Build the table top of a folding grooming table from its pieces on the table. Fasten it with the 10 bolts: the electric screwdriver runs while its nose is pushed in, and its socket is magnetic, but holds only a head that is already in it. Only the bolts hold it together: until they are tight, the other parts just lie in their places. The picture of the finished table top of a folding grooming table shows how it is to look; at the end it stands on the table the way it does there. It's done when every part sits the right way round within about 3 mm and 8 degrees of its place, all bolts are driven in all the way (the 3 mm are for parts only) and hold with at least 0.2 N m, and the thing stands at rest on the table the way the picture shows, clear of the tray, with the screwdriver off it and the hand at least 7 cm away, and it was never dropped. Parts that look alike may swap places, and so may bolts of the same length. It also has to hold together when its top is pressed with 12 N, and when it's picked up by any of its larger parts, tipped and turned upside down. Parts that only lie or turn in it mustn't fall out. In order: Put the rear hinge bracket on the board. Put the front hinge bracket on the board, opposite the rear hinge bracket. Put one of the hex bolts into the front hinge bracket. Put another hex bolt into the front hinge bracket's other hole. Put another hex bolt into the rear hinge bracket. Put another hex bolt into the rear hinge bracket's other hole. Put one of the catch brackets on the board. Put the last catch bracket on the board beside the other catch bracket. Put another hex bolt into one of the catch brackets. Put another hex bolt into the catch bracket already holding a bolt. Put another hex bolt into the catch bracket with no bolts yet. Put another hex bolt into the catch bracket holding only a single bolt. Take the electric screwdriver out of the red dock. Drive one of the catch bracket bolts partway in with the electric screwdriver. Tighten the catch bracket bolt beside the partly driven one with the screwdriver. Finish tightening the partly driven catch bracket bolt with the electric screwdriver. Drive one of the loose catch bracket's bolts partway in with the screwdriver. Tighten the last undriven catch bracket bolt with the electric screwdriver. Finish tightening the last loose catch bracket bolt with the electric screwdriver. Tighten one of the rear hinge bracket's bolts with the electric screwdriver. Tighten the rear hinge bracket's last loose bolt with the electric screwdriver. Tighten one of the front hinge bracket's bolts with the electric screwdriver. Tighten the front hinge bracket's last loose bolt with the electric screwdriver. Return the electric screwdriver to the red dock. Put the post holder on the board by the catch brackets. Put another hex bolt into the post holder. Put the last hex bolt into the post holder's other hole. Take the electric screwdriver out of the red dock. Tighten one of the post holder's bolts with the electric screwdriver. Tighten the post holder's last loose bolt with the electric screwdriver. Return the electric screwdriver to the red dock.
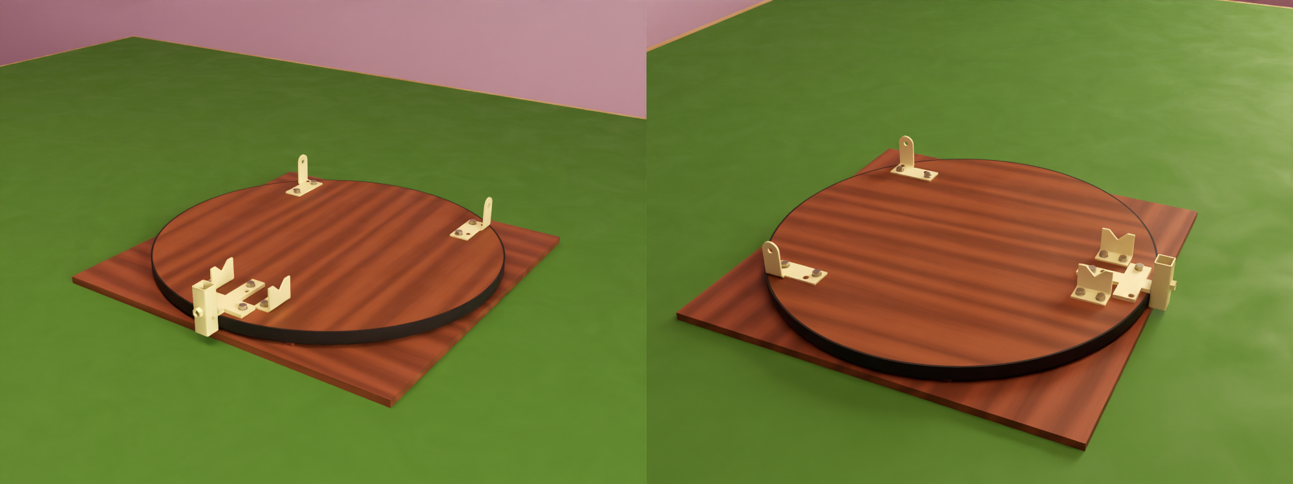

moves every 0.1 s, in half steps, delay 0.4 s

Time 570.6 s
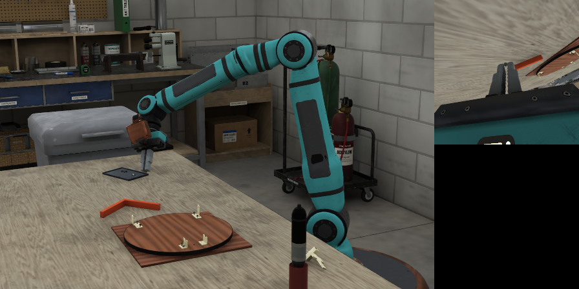C514 R436647764494579439590477462006

R545496387522512484500
R545496389522512484500
R545496389522514484500
R547496389522514484500
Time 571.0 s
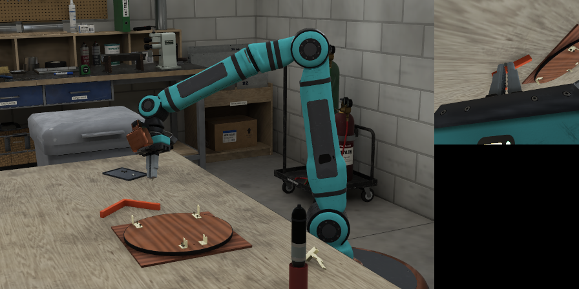C514 R444647743500587450584472452006

R549496389522514484500
R547498389521512486500
R544498391523512486500
R544498393523512486500
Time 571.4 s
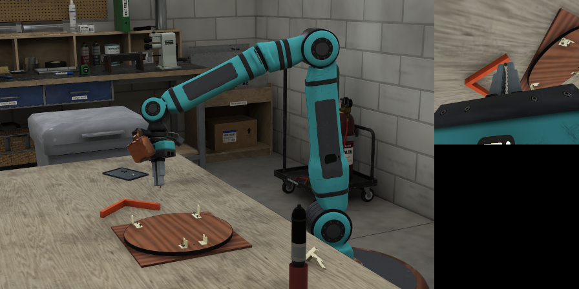C514 R452647722506593463576472441006

R544498393521512488500
R542498392521512488500
R542498392521514488500
R540496392520514490500
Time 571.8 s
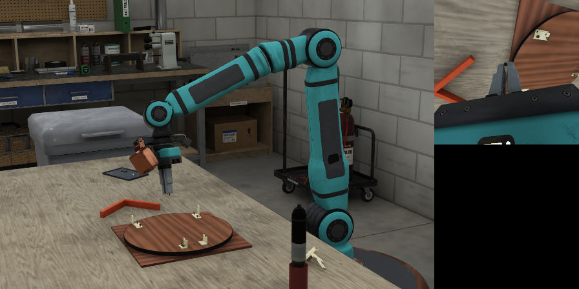C514 R460647701512596477568475431006

R542498390520512490500
R543498388520510490500
R543500386520510492500
R545502389518512491500
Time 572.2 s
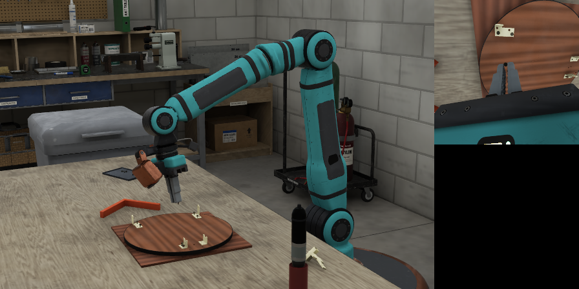C514 R468647680518598490560480422006

R544504395518510493500
R537514407516508493500
R528524422511506496500
R519534447505504497500
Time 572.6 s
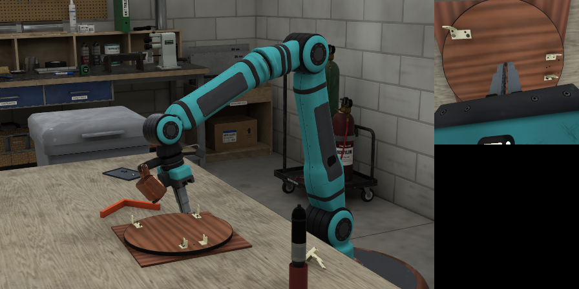C514 R475647662523597500554487417006

R511538474
R505532493
R502518500
hold
